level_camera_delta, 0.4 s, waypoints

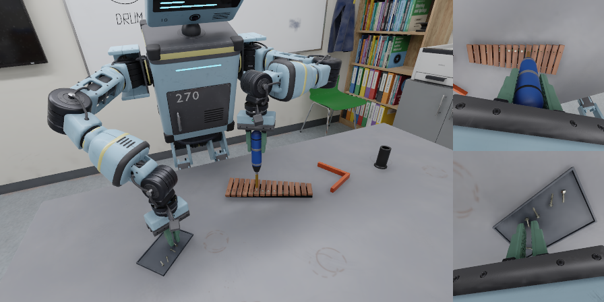R -194 562 489, -1 100 0, -75 0 -66, 10. L 73 378 684, 0 100 1, -96 0 28, 34. Base. Camera 585, -3 49 87, 100 7 0

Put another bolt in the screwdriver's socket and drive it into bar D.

R500508500500500500498 L501502499500500500486 B500500500
